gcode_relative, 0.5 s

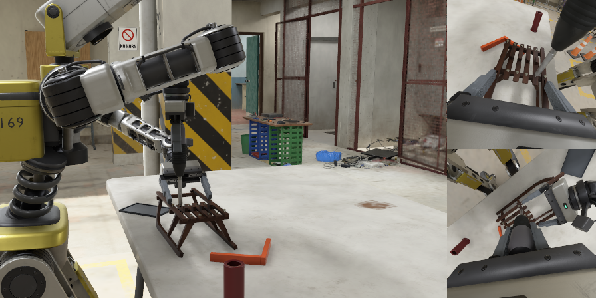R 310 71 253, 1 -1 -100, 34 94 -1, 37. L 347 104 107, 3 -85 -52, -100 -3 0, 103. Base. Camera 22 -1134 447, 32 93 -16, 95 -32 0

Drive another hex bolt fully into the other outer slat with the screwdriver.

T1 G91 G1 X0.8 Y-0.8 Z-2.9 A0.0 B0.0 C0.0 S27.2
